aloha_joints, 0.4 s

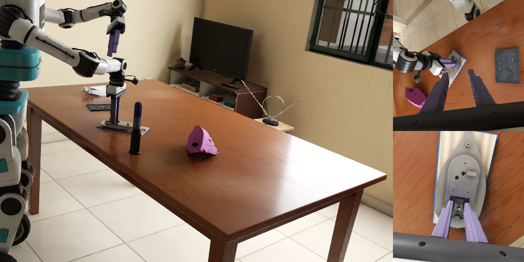R joints 65 7 -87 71 -114 83 89, 471 3 36, 0 0 -100, -40 -92 0, 24. L joints 67 58 -50 89 113 -98 51, 454 240 306, -12 -59 -80, -33 79 -53, 43. Torso joints 408. Base. Camera 335 -2084 726, 24 92 -32, 97 -21 12
[1.175, 1.007, -0.871, 1.562, 1.973, -1.713, 0.896, 0.34, 1.134, 0.122, -1.511, 1.245, -1.985, 1.446, 1.554, 0.19, 0.408, 0.000, 0.000, 0.000]

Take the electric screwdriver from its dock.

[1.175, 1.006, -0.871, 1.561, 1.973, -1.713, 0.896, 0.34, 1.171, 0.135, -1.489, 1.290, -1.958, 1.495, 1.571, 0.18, 0.408, 0.000, 0.000, 0.000]
